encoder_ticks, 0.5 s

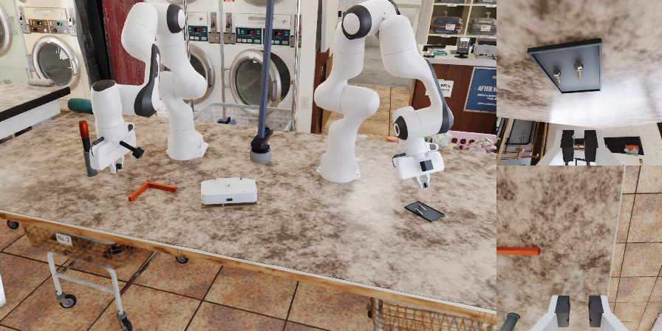R joints 1 12 3 124 -1 44 -84, 620 -321 202, 0 0 -100, 100 -2 0, 17. L joints 16 7 -73 160 138 23 30, 229 675 93, 44 37 -82, -65 76 0, 9. Camera 1658 478 808, -85 -28 -44, -31 95 0
2055,2184,2087,3457,2037,2552,1095,17,2230,2125,1212,3873,3614,2304,2391,9

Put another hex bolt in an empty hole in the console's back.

2055,2184,2087,3457,2037,2552,1095,17,2168,2273,1317,3883,3648,2429,2464,9
